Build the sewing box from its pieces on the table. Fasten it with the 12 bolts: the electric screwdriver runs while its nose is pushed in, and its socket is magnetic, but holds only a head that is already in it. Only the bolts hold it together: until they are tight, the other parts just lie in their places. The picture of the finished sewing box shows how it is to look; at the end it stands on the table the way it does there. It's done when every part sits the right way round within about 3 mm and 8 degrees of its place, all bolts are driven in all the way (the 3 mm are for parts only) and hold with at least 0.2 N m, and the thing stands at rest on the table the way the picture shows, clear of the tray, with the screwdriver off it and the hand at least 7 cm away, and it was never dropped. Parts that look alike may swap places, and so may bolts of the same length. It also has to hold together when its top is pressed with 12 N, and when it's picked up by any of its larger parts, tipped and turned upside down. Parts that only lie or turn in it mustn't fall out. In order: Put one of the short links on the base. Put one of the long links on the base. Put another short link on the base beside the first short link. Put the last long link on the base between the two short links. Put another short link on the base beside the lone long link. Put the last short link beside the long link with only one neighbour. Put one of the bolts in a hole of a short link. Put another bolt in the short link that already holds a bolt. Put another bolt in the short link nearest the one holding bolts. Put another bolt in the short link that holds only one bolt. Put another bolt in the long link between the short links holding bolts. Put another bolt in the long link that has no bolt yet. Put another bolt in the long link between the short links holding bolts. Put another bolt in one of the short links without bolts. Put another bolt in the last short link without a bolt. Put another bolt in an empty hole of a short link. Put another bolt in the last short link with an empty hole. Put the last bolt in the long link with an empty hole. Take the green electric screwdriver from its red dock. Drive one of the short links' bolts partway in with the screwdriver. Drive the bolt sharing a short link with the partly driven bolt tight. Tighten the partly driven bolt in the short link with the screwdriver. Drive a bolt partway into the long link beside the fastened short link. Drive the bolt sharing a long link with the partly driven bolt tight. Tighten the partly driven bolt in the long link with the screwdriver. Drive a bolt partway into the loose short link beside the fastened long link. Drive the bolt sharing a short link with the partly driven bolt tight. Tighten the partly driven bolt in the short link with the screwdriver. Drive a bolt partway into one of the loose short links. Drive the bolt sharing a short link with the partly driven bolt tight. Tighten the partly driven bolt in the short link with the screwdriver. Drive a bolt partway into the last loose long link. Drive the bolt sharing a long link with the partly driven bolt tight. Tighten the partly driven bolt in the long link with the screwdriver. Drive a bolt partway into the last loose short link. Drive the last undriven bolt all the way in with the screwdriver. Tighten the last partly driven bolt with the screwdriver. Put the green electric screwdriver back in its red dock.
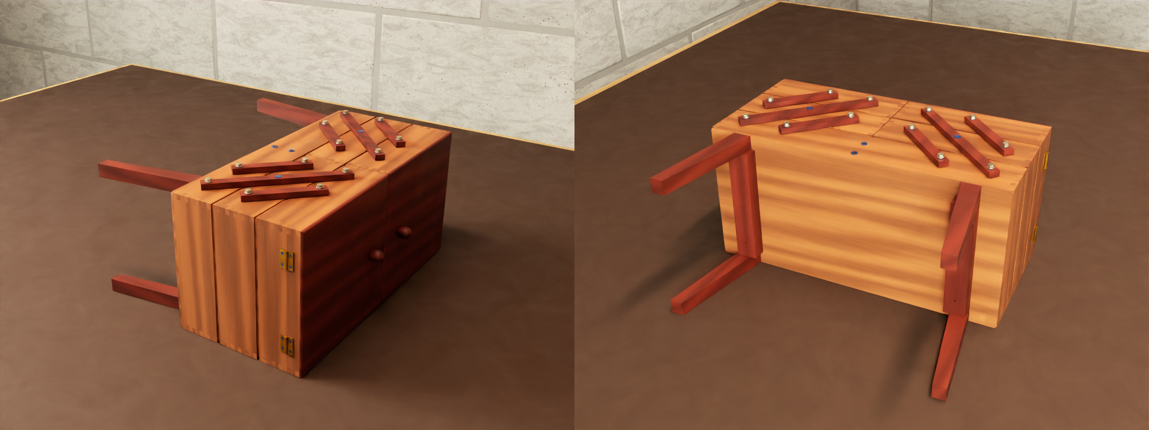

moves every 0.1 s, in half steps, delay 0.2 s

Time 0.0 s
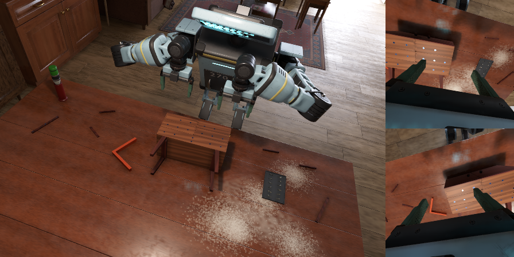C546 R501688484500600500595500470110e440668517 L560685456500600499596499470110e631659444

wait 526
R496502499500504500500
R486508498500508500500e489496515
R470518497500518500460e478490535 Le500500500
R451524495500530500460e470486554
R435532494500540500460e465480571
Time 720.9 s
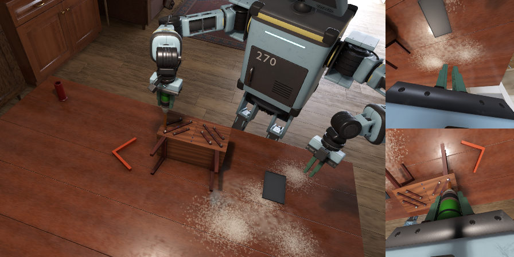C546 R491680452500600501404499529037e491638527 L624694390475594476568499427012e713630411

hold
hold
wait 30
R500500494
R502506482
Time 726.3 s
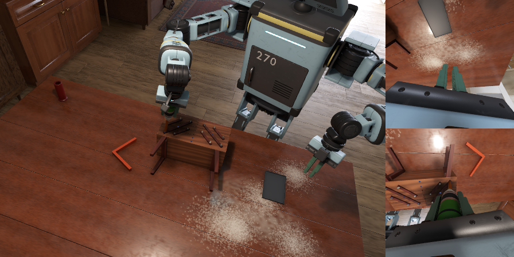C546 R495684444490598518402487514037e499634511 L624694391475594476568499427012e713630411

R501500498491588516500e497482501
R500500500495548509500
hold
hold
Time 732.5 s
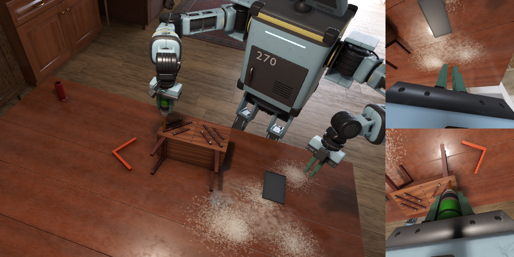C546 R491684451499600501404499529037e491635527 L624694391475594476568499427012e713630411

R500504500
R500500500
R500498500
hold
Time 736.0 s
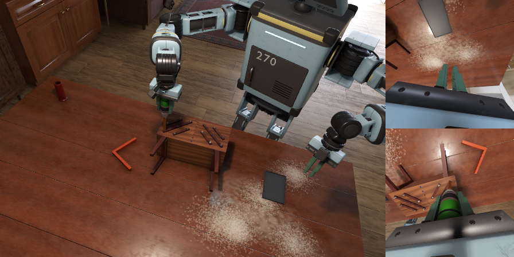C546 R491685451499600501404499529037e491636527 L624694391475594476568499427012e713630411

R500512500
hold
hold
hold
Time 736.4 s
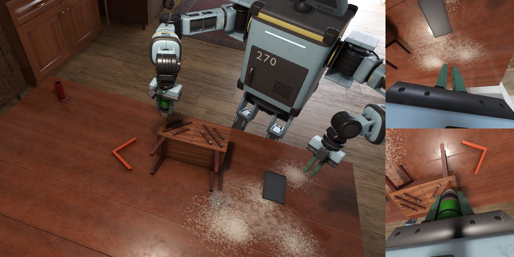C546 R491686451499600501404499529037e491636527 L624694391475594476568499427012e713630411

hold
hold
hold
hold
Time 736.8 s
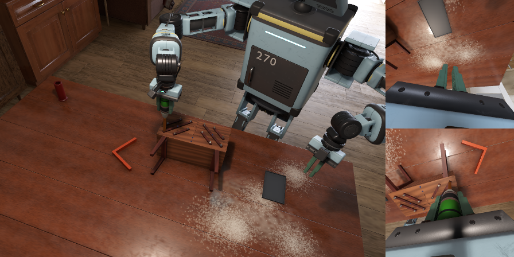C546 R491686451499600501404499529037e491636527 L624694391475594476568499427012e713630411

hold
hold
hold
hold
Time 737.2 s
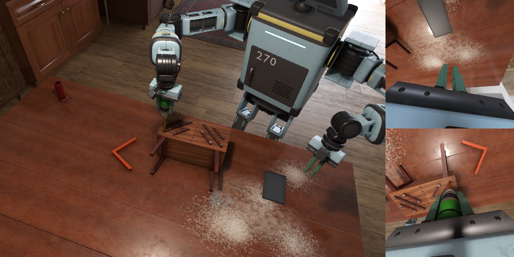C546 R491686451499600501404499529037e491636527 L624694391475594476568499427012e713630411

hold
hold
hold
hold
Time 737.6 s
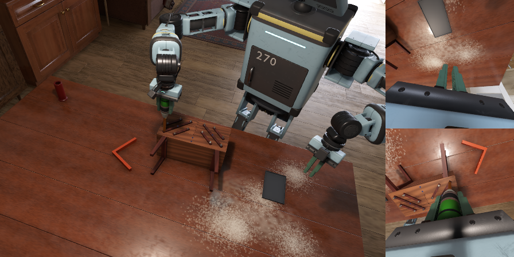C546 R491686451499600501404499528037e491636527 L624694391475594476568499427012e713630411

hold
hold
hold
hold
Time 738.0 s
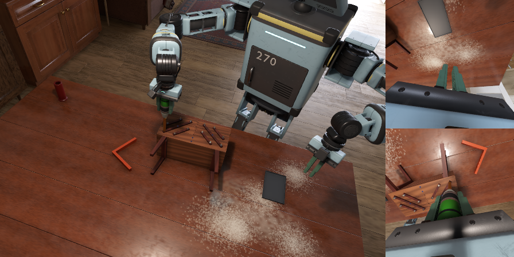C546 R491686451499600501404499529037e491636527 L624694391475594476568499427012e713630411

hold
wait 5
R500508500
R500502500
R500496500
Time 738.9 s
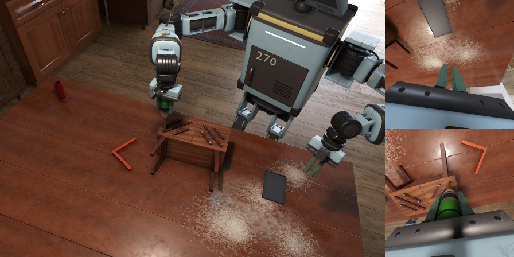C546 R491686451499600501404499529037e491636527 L624694391475594476568499427012e713630411

R500490500
R502488501
hold
hold
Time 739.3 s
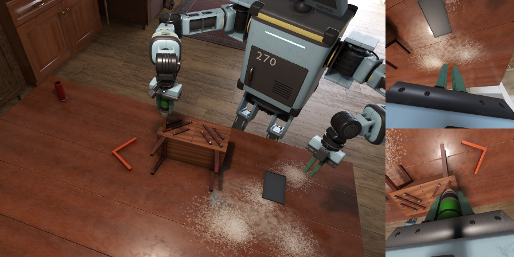C546 R491685451500600501404499529037e491635527 L624694390475594476568499427012e713630411

hold
hold
R498500499
hold
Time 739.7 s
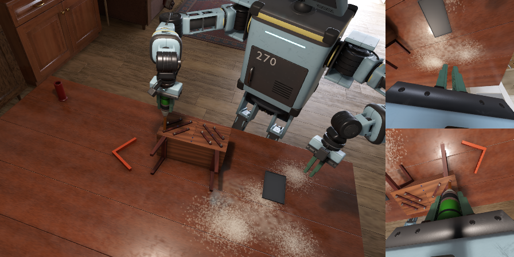C546 R491683451500600501404499529037e491635527 L624693391475594476568499427012e713630411

hold
hold
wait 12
R502492501
R502486501
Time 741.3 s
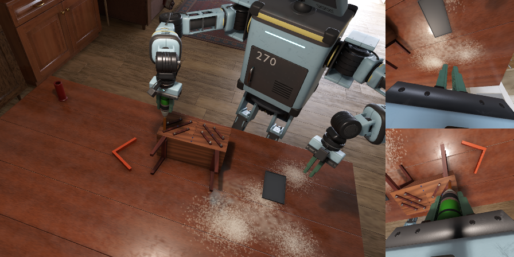C546 R491684451500600501404499529037e491635527 L624694391475594476568499427012e713630411

R502484501
R509484505
R528486517
R547488530
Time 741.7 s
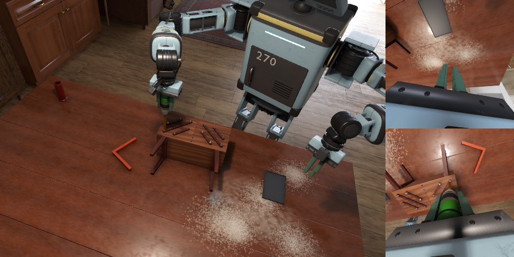C546 R492681451500600501404499529037e491634527 L624694390475594476568499427012e713630411

R565494540
R574498544e490498530
R575498547
R572498544
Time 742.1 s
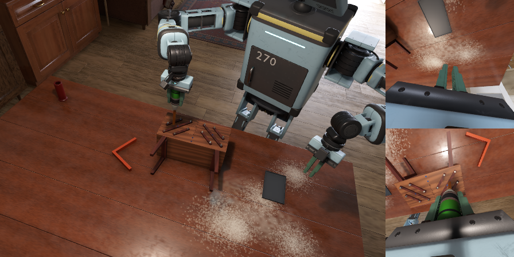C546 R503680458499600501404499529037e489634531 L624694391475594476568499427012e713630411

R562506536
R548510528
R527510515
R509510505
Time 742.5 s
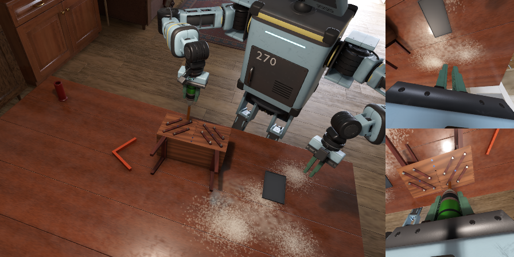C546 R517680467499600501404499529037e488634536 L624694391475594476568499427012e713630411

R502506501
R500504500
hold
R500502500
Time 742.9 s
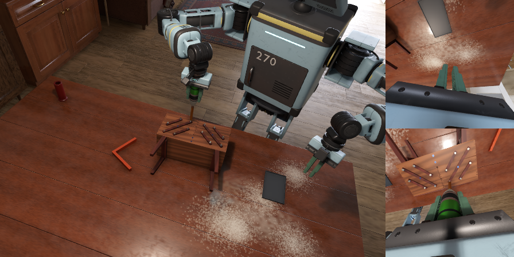C546 R519682468500600501404499529037e488635537 L624694391475594476568499427012e713630411

hold
R500502500
R500502500
R500502500
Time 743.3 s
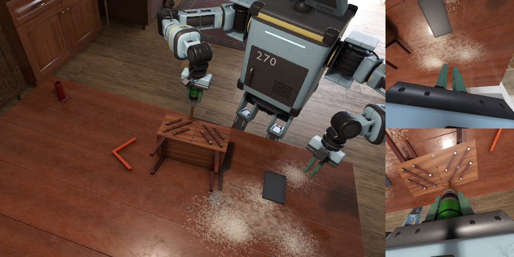C546 R519683468500600501404499529037e488636537 L624694391475594476568499427012e713630411

R500504500
R498508499
R500510500
R500510500
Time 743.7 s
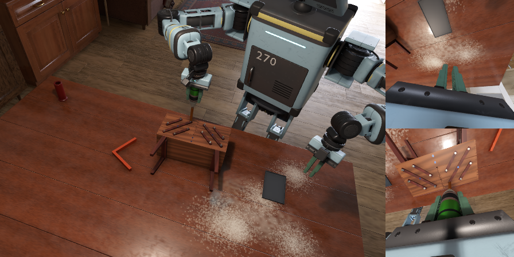C546 R519684468500600501404499529037e488636537 L624694391475594476568499427012e713630411

R500510500
R498510499
R497510501
hold
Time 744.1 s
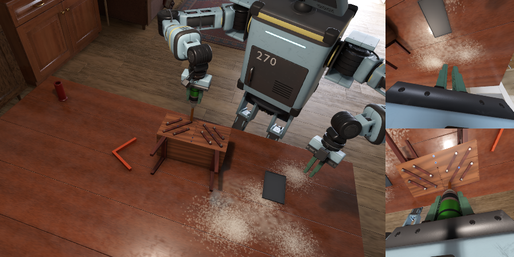C546 R519684467500600500404500529037e488637537 L624694391475594476568499427012e713630411

R500510500
hold
hold
R499508502
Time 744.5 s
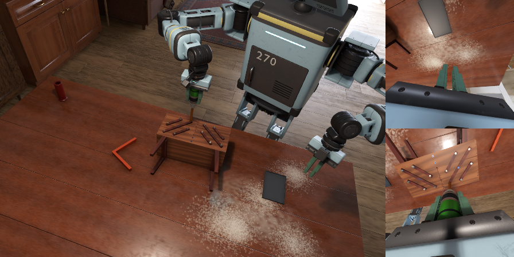C546 R519685467500600501404499529037e488637537 L624694391475594476568499427012e713630411

hold
R499510502
hold
R500510500
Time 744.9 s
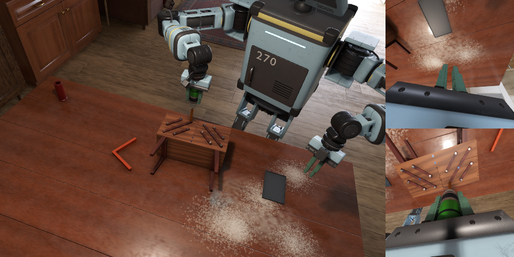C546 R519685467500600500404500529037e488637537 L624694391475594476568499427012e713630411

hold
R499510502
hold
hold
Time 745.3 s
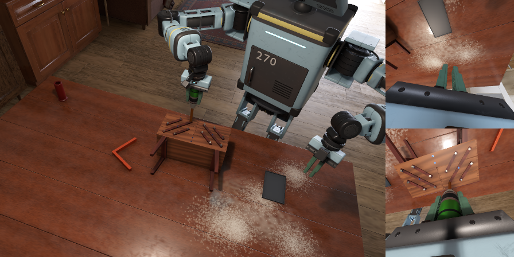C546 R519685467500600501404499529037e488637537 L624694391475594476568499427012e713630411

R500510500
hold
hold
R499512502
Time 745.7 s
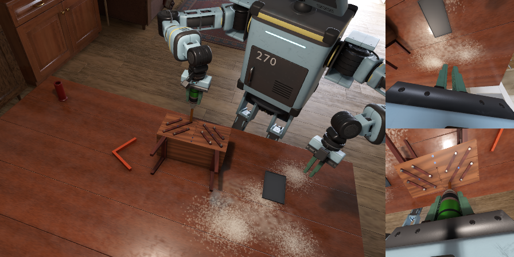C546 R519685467500600501404499529037e488637537 L624694391475594476568499427012e713630411

hold
R500512500
hold
R499512502
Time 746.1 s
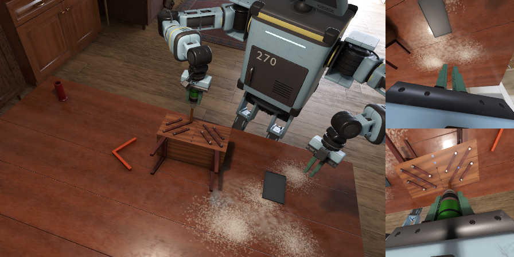C546 R519686467500600501404499529037e488637537 L624694391475594476568499427012e713630411

hold
hold
hold
hold
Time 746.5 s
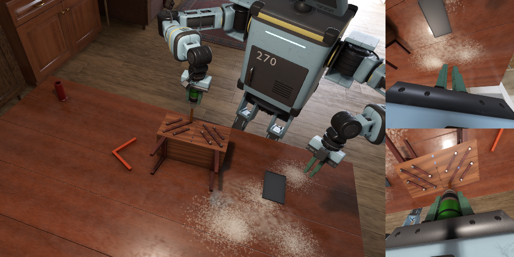C546 R519686467500600501404499529037e488637537 L624694391475594476568499427012e713630411

hold
hold
hold
hold
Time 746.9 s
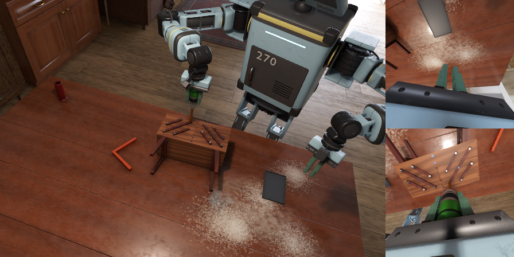C546 R519686467500600501404499529037e488637537 L624694391475594476568499427012e713630411

hold
hold
hold
hold
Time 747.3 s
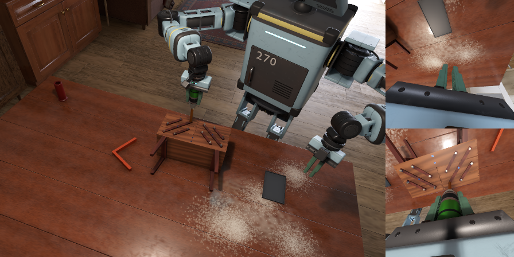C546 R519686467500600501404499528037e488637537 L624694391475594476568499427012e713630411

hold
hold
hold
hold
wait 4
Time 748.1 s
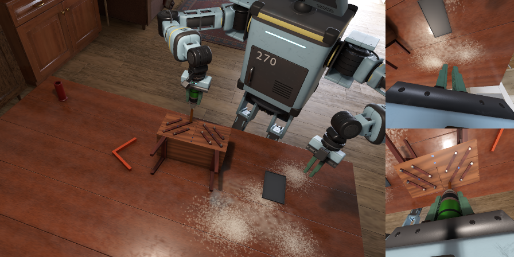C546 R519686467500600501404499529037e488637537 L624694391475594476568499427012e713630411

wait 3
R500508500
R498502499
R499496497
R500490500
R500488500
R500488500
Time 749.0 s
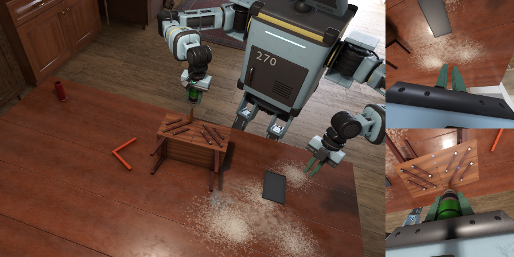C546 R519685467500600501404500529037e488637536 L624694391475594476568499427012e713630411

hold
hold
hold
hold
hold
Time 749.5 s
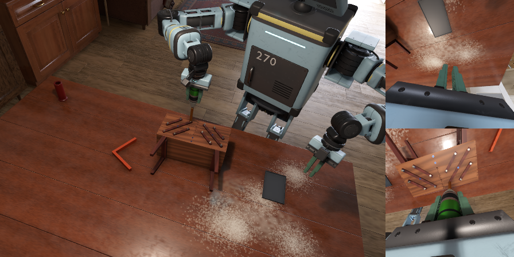C546 R519683467500600501404499529037e488636536 L624693391475594476568499427012e713630411

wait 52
R500496500
R502492501
R499486502
R497482501
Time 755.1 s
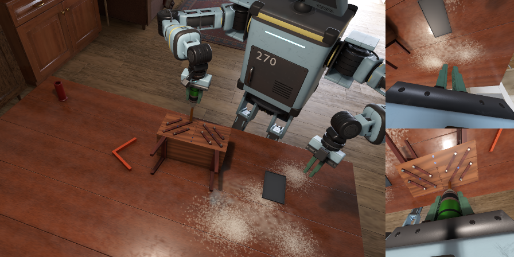C546 R519684467500600501404499529037e488636536 L624694391475594476568499427012e713630411

R485482508
R464486520
R451490529
R459496525
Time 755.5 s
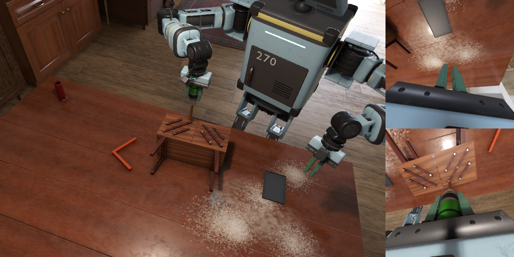C546 R518681468500600501404499529037e487635537 L624694390475594476568499427012e713630411

R474500515
R490498505
hold
R500498500
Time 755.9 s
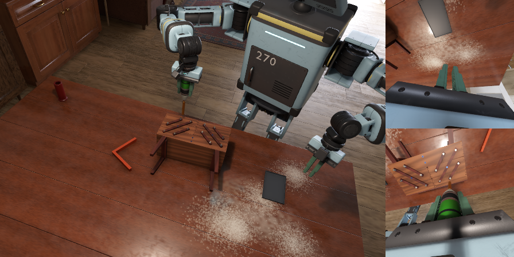C546 R509680473500600501404500529037e486635545 L624694391475594476568499427012e713630411

hold
hold
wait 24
R499500497
R495508490
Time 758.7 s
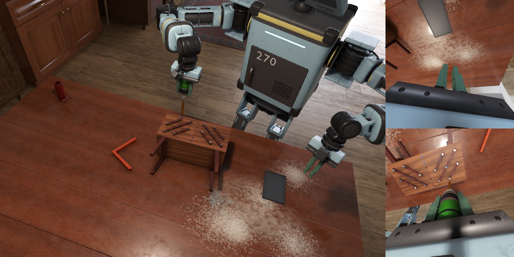C546 R509680473500600501404499529037e486634545 L624694391475594476568499427012e713630411

R494514486
R495510490
R497502495
R499500497
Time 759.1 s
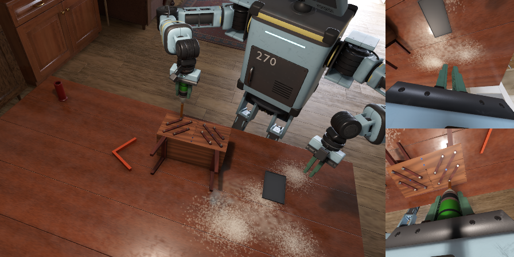C546 R508682471500600501404499529037e486635544 L624694391475594476568499427012e713630411

hold
R500502500
R500502500
R500502500
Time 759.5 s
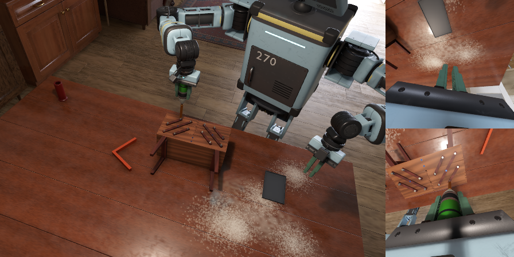C546 R508683470500600501404499529037e486636543 L624694391475594476568499427012e713630411

R500500500
R500500500
R500500500500488500500e499494504
R496500501499460497500
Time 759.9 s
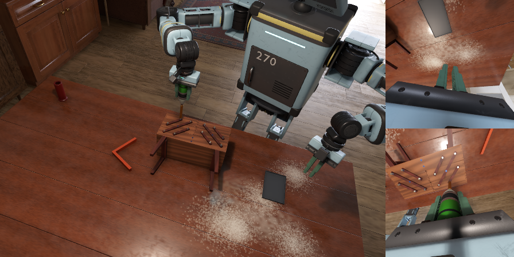C546 R508683470500600501404499529037e486636543 L624694391475594476568499427012e713630411

R493502502498436493500
R493502502496428492500
R495498503495450494500
R496498501499512497500
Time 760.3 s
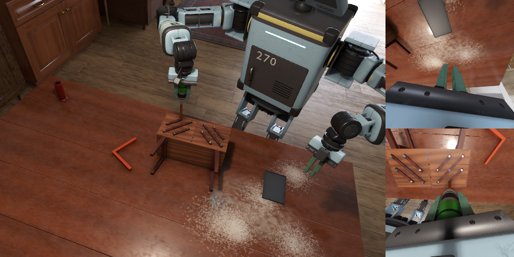C546 R507684470503600500400503496037e486636544 L624694391475594476568499427012e713630411

R497498501503570499500
R500500500504596499500e499496502
R502500501506602500500
R502500501507606498500
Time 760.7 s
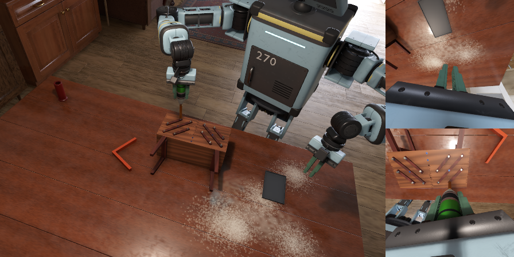C546 R506684471505600499401505515037e486636546 L624694391475594476568499427012e713630411

R500500500505590497500
R500500500503548499500
hold
R502498501500502500500
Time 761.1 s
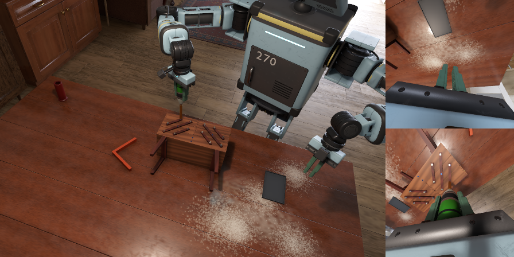C546 R506684471505600499434504575037e486636546 L624694391475594476568499427012e713630411

hold
hold
hold
hold
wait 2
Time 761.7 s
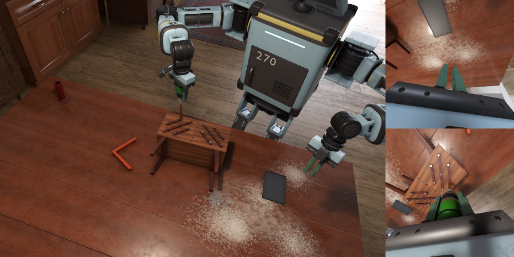C546 R506684471505600499436504576037e486636546 L624694391475594476568499427012e713630411

R503500499500496500500
R507500498501488503500
R509500499503482505500
R509500497502478507500
R509502497501478504500
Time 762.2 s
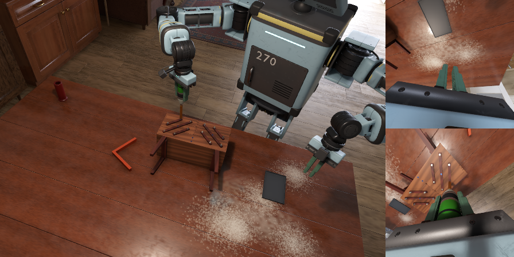C546 R507684471503600500431502572037e486636545 L624694391475594476568499427012e713630411

R505502497501478503500
R501502498500478500500
R502502501499478497500
R501500503499480497500
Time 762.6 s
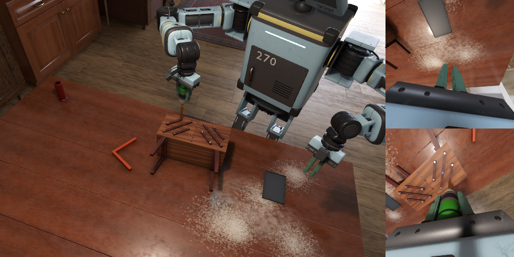C546 R508684470499600501420498560037e486636543 L624694391475594476568499427012e713630411

R501500503499480497500
R499500502501478498500e499494504
R498500499501478498500
R498500499501478498500
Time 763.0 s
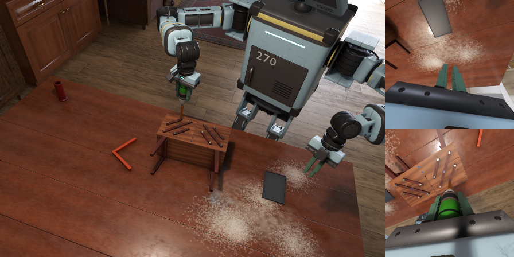C546 R508684470499600500411499546037e486636543 L624694391475594476568499427012e713630411

R500500500500478500500
R502500501500482500500
hold
hold
